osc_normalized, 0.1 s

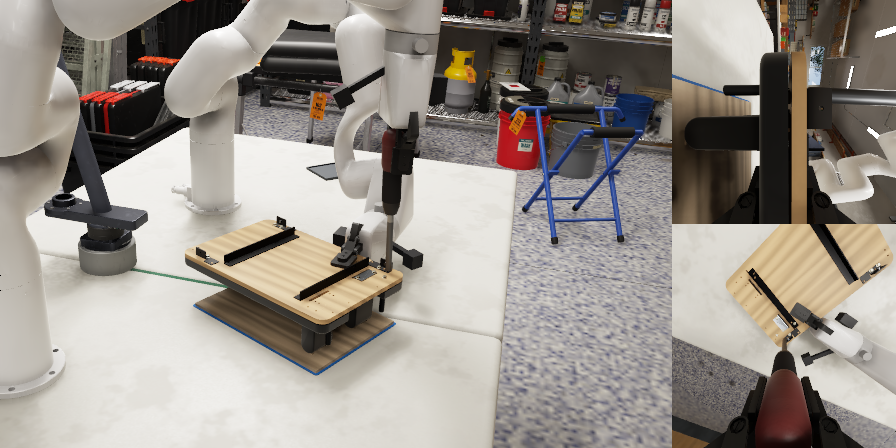R 520 -23 290, -1 -4 -100, -42 91 -4, 33. L 448 -18 83, -13 -99 -2, -1 -2 100, 24. Camera 670 -1010 610, -22 89 -40, 96 26 5

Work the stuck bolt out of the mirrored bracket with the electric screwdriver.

[0.001, -0.003, 0.001, 0.000, 0.000, 0.000, 1.00, 0.000, 0.000, 0.000, 0.000, 0.000, 0.000, 0.99]
